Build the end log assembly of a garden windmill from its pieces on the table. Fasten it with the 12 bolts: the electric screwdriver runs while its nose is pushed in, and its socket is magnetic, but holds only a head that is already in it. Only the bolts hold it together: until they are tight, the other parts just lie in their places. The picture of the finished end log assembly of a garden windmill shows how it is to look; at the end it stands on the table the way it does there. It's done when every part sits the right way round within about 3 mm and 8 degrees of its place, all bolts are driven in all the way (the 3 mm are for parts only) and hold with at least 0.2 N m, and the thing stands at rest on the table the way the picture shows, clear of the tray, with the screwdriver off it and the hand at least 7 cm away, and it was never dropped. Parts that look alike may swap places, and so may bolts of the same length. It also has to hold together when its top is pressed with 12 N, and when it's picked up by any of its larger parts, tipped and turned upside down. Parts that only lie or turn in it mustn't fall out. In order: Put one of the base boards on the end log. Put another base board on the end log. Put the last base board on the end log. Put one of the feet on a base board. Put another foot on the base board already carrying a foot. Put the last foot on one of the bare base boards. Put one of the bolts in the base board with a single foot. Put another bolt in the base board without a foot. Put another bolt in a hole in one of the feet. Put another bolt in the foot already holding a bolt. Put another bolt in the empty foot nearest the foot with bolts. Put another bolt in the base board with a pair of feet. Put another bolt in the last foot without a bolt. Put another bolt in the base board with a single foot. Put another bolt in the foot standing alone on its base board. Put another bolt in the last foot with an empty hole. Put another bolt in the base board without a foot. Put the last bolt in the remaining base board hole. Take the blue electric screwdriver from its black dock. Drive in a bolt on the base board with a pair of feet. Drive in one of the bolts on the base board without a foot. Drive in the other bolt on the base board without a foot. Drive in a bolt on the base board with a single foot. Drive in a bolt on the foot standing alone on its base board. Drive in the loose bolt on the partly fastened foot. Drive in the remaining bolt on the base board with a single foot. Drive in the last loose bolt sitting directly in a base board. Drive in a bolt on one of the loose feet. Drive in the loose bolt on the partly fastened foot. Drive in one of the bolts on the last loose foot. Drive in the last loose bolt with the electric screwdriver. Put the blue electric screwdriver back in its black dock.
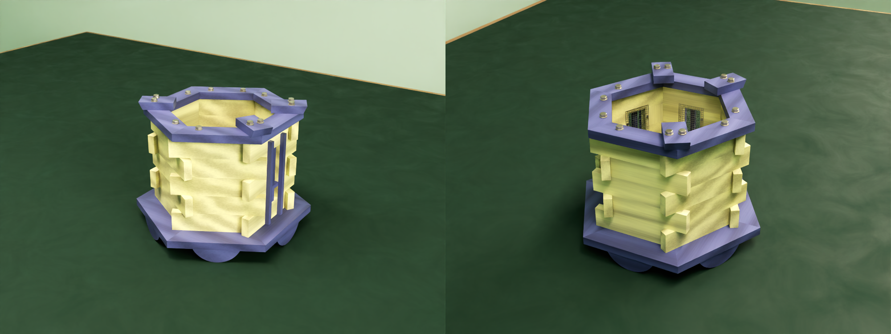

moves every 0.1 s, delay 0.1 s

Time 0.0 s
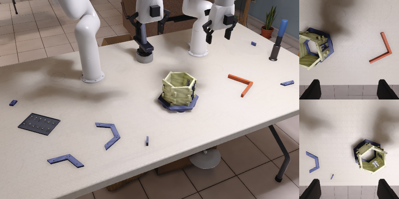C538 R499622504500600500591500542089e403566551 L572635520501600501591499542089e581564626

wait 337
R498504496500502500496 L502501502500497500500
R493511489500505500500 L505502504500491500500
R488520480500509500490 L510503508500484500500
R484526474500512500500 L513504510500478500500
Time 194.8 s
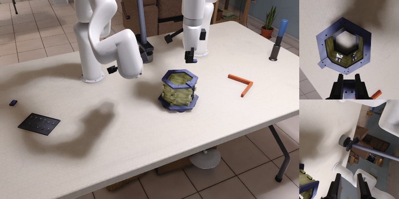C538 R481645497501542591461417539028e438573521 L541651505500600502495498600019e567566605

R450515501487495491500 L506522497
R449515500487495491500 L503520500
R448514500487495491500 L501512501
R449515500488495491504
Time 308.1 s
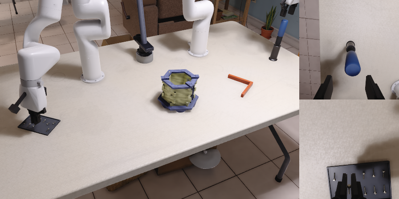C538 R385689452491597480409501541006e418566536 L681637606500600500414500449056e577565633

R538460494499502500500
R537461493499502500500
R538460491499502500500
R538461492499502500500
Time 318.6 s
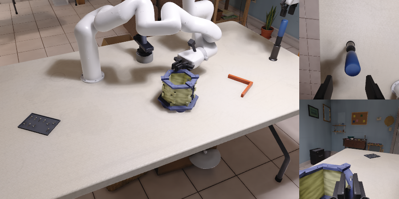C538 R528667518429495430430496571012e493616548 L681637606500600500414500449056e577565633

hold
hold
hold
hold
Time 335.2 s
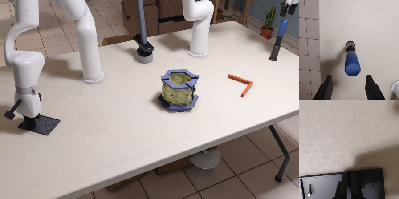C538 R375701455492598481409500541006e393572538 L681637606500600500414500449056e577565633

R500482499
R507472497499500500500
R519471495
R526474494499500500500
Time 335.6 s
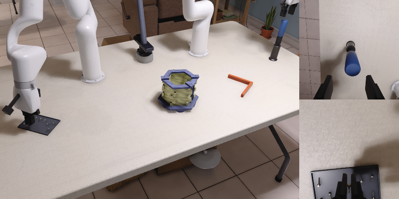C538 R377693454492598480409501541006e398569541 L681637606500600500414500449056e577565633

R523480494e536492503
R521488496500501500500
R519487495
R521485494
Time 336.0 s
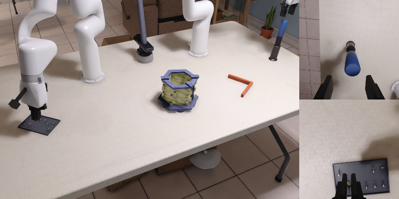C538 R386685452491597479409500542006e412565544 L681637606500600500414500449056e577565633

R528477491499500500500
R538472490499500500500
R542468488498501501500
R544468488499501501500
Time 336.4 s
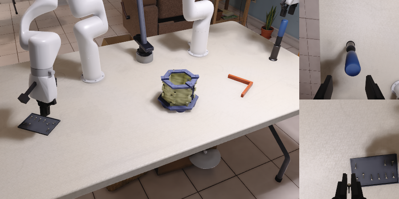C538 R399676448490597478409501542006e407565551 L681637606500600500414500449056e577565633

R545468488499501501500
R542470489
R545473491499501500500
R546477494499501500500
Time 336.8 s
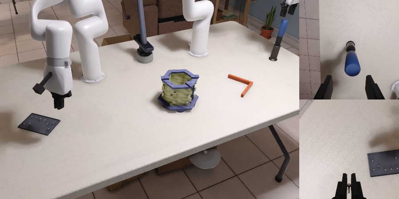C538 R417663444489596476410501544006e406566555 L681637606500600500414500449056e577565633

R547483499499501501500
R549486502499501501500
R552492508499501501500e504499496
R550495511498501501500
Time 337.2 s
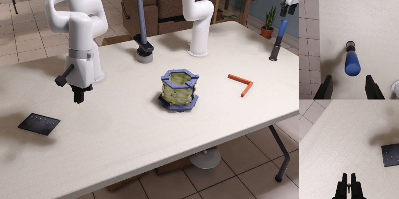C538 R437656444487596475411500545006e408565554 L681637606500600500414500449056e577565633

R551498514498501501500
R551500515498501501500
R552501514496501502500
R552502513493501504500
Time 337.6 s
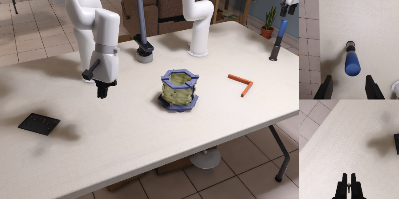C538 R458655450486595472412501547006e411565552 L681637606500600500414500449056e577565633

R551500513490501506500
R552498513488501508500
R550498513487501509500
R552499514485501510500
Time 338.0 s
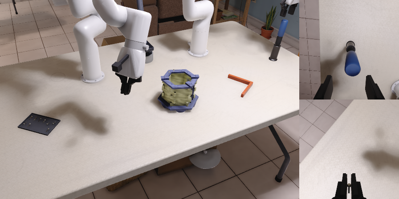C538 R479655455477588459413500549006e420564550 L681637606500600500414500449056e577565633

R552498514483502511500
R552499516483502511500
R551499517484502511500
R550499520484501511500
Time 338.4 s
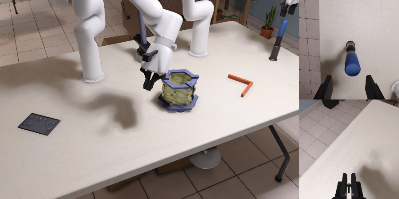C538 R500655461464573441414499551006e435565545 L681637606500600500414500449056e577565633

R547499523483501511500
R545500527483501511500e553522504
R542501531483502511500
R541502536483502512500
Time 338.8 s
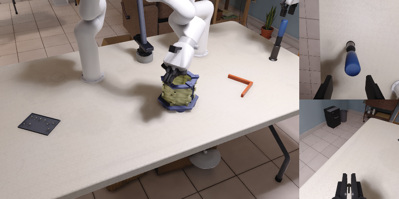C538 R519655471454552428415498553006e454572544 L681637606500600500414500449056e577565633

R539502537483501512500
R539502539483501511500
R536499538483501511500
R535498537483502511500
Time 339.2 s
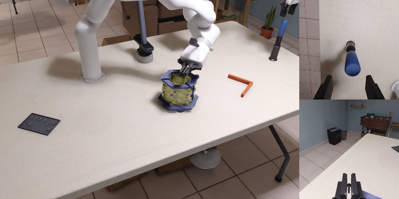C538 R535655487447526419416498555006e475586550 L681637606500600500414500449056e577565633

R535499537483502511500
R532501533484501510500
R524506525488501508500
R514511515493501505500
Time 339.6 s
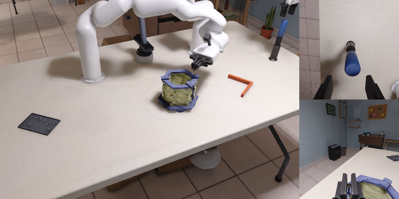C538 R548655502444501417417499556006e490608560 L681637606500600500414500449056e577565633

R506514504
R503516501499500501500
R501511499
hold
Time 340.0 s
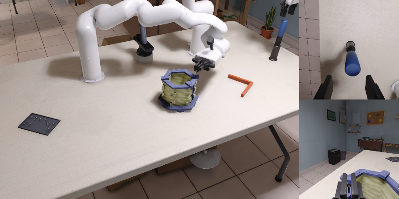C538 R551661504443496418418499557006e494621563 L681637606500600500414500449056e577565633

hold
hold
hold
hold
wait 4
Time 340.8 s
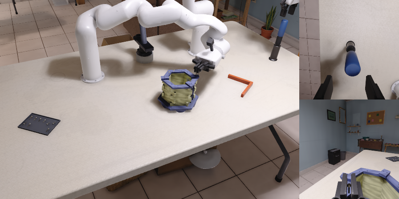C538 R551661504443496418418499557006e494621562 L681637606500600500414500449056e577565633

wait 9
R500502500500500501500
R501504500501501502500
R501506501
R500506500
R500505500
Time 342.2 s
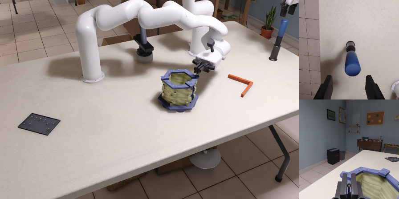C538 R551663504442496418418497558006e495624562 L681637606500600500414500449056e577565633

R500504501
R500503501
R500503500
R500504500
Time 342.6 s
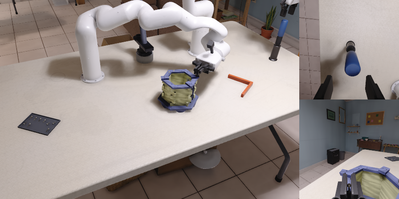C538 R551664504442495418418498558006e495625562 L681637606500600500414500449056e577565633

R500500500
hold
hold
hold
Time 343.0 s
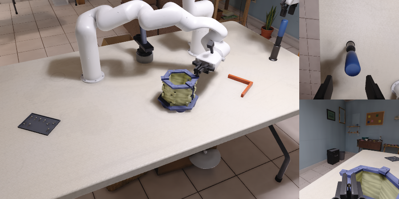C538 R551664504442495418418497558006e495624562 L681637606500600500414500449056e577565633

hold
hold
hold
hold
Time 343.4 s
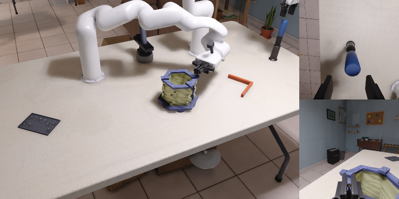C538 R551664504442496418418497558006e495624562 L681637606500600500414500449056e577565633

hold
hold
hold
hold
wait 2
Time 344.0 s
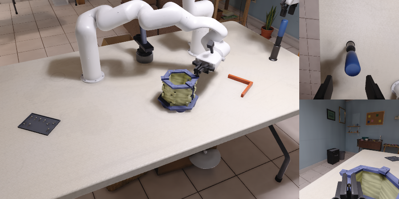C538 R551664504442496418418497558006e495624562 L681637606500600500414500449056e577565633

hold
hold
hold
hold
hold
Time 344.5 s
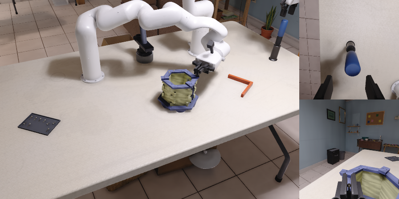C538 R551664504442496418418497558006e495624562 L681637606500600500414500449056e577565633

hold
hold
hold
R499501500
R499501499
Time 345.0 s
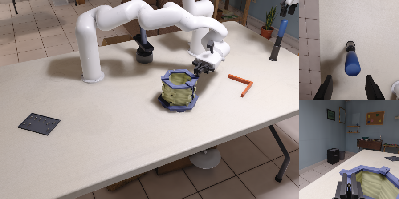C538 R551664504442496418418497558006e495624562 L681637606500600500414500449056e577565633

R499501499
R500501499
hold
R500502500
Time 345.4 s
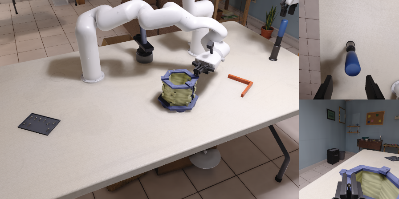C538 R551665504442496418418497558006e495624562 L681637606500600500414500449056e577565633

hold
R500502500
hold
R500502500
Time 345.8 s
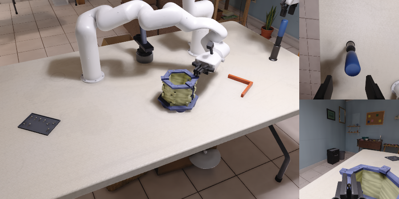C538 R551665504442496418418497558006e495625562 L681637606500600500414500449056e577565633

hold
R500502500
hold
hold
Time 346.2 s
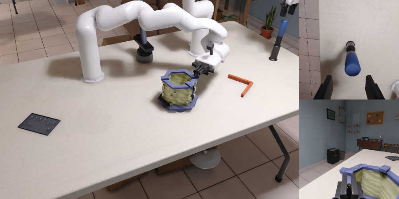C538 R551666504442496418418497558006e495625562 L681637606500600500414500449056e577565633

hold
hold
Re499500509
hold
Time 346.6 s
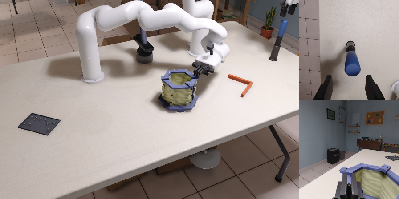C538 R551666504442496418418497558006e495625562 L681637606500600500414500449056e577565633

R500500501
hold
hold
hold
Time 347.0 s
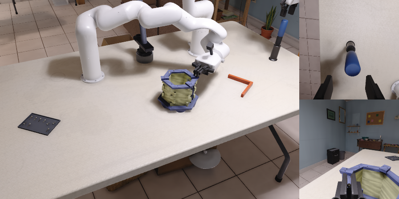C538 R551666504442496418418497558006e495625564 L681637606500600500414500449056e577565633

hold
hold
hold
hold
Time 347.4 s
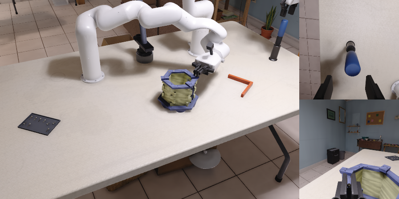C538 R551666504442496418418497558006e495625564 L681637606500600500414500449056e577565633

hold
hold
hold
hold
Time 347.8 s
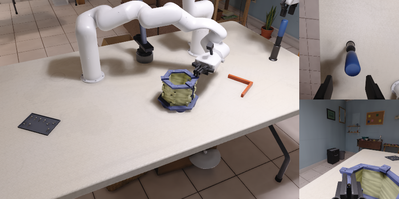C538 R551666504442496418418497558006e495625564 L681637606500600500414500449056e577565633

R500500500500500500514
R500500500500500500506
hold
hold
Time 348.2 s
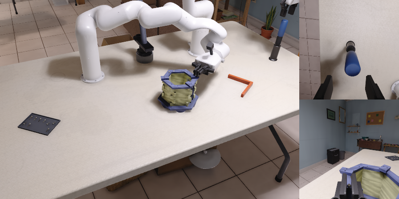C538 R551666504442496418418497558011e495625564 L681637606500600500414500449056e577565633

hold
hold
hold
hold
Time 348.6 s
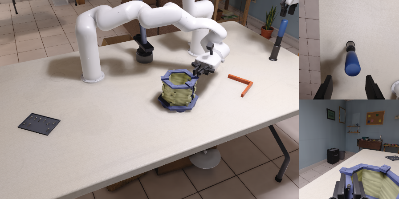C538 R551666504442496418418497558012e495625564 L681637606500600500414500449056e577565633

hold
hold
hold
hold
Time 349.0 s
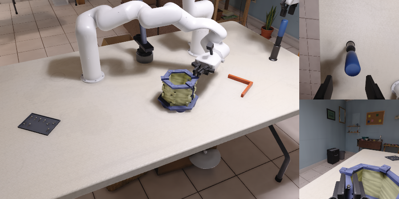C538 R551666504442496418418497558012e495625564 L681637606500600500414500449056e577565633

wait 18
R500498500
R499489499
R498478497501500500500
R491475489503500498500
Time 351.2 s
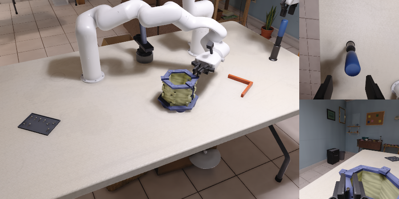C538 R551663504442495418418497558012e494624565 L681637606500600500414500449056e577565633

R482481480506500497500
R472484469509500496500
R468483465511500494500
R466484463511500494500
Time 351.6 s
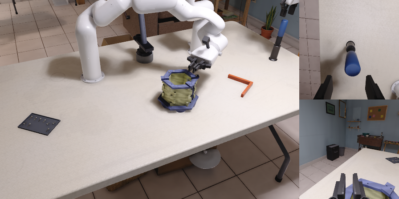C538 R543655494443506418418496557012e489606562 L681637606500600500414500449056e578565632

R465484461512500494500
R465485462512499494500
R464483463511499493500
R461487465512499494500
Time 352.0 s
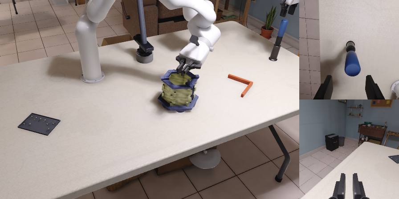C538 R528648479445523420417493556012e475586554 L681637606500600500414500449056e578565632

R459489469512500494500
R456492473511500494500
R453495477511499494500
R451499480511499494500
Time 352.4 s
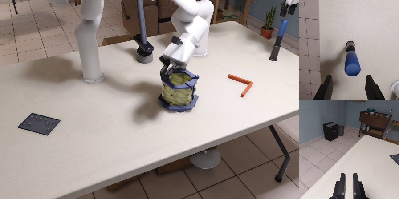C538 R511644466447540425416492554012e457573548 L681637606500600500414500449056e578565632

R450500482512499493503
R449501484512499493500
R449500484511499494500
R449500485511499494496
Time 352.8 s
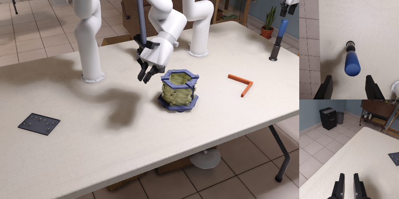C538 R490645459453556432415490551015e437566547 L681637606500600500414500449056e578565632

R449499485511499494500
R448499486511499493500
R447500486511499493500
R447500485511499493500e458505509
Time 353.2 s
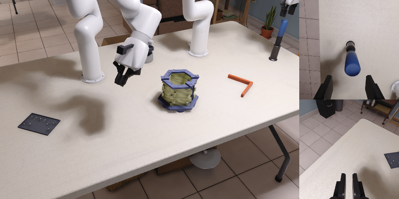C538 R469644453459570441413490548011e417564549 L681637606500600500414500449056e578565632

R449501486511498494500
R448503488511498494500
R450507491511498494500
R452512494511499493500
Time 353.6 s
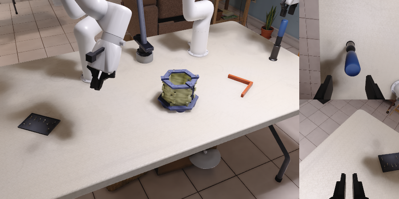C538 R448645447467582452411490544011e402567553 L681637606500600500414500449056e578565632

R456518499511499493500e477509507
R455524504510499493500
R457529507510498493500
R460534512510498493500
